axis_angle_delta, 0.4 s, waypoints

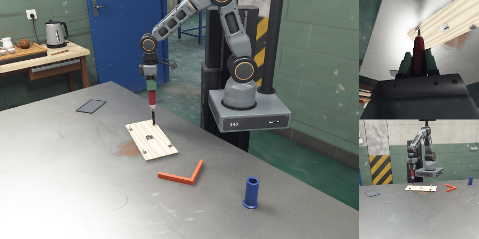R 26 -382 968, -1 0 -100, 100 -5 -1, 28. Base. Camera 1313 -375 1477, -88 8 -47, 9 100 -2

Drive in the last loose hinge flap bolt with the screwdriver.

position: 0.0 0.2 -0.3; rotation: 0.90 0.41 -0.12 0.1; gripper: 0.0
base: 0.0 0.0 0.0
